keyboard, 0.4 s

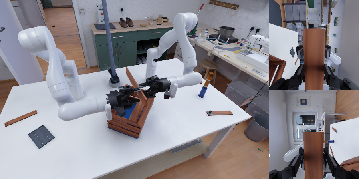R 21 463 504, 94 0 35, 0 100 0, 66. L 50 462 548, -94 1 -34, -1 -100 0, 48. Camera 807, 2 64 77, 100 -3 0

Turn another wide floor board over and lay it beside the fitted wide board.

R> d2 r1 w1 x40 L> x10
